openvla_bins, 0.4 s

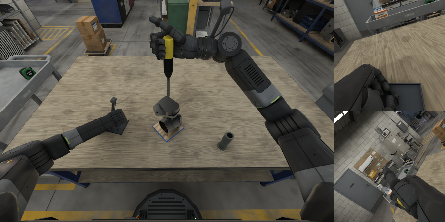R -47 -176 373, -82 44 -36, -57 -64 52, 0, tips 66 95 80, 22 48 75, 5 45 76, -11 44 76, -29 47 75. L -358 87 769, -16 31 94, 98 -9 20, 2, tips 18 -35 105, 18 -60 107, 7 -43 73, -10 -40 65, -21 -39 58. Base. Head 0 50. Camera 1412, 0 -63 -78

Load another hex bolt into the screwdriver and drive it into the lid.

128 128 128 128 128 128 0 128 128 128 128 128 128 128 128 128 128 128 128 128 128 128 128 128 127 128 128 128 0 129 126 127 129 129 128 128 128 126 128 128 126 129 127 126 128 128 128 128 128
